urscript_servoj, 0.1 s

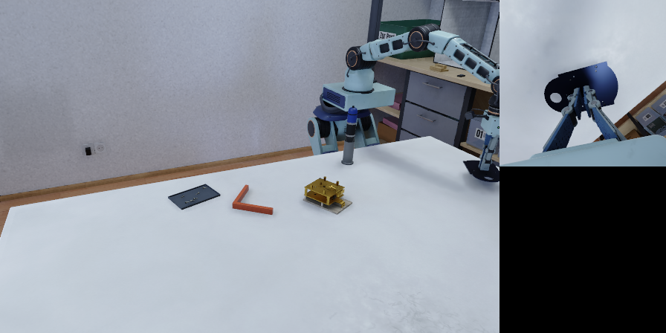R joints -4 64 6 49 -7 67 -46, 699 74 69, 0 0 -100, -82 57 0, 7. Torso joints 314. Base. Camera 1581 -1134 663, -85 32 -43, 36 93 -1
servoj([-0.0664, 1.1188, 0.1103, 0.8620, -0.1140, 1.1673, -0.8107])
rq_move(242)
set_torso([0.314])
set_base([0.000, 0.000, 0.0000])

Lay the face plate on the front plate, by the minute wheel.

servoj([-0.0680, 1.0551, 0.0837, 0.8846, -0.0753, 1.2016, -0.6518])
rq_move(254)
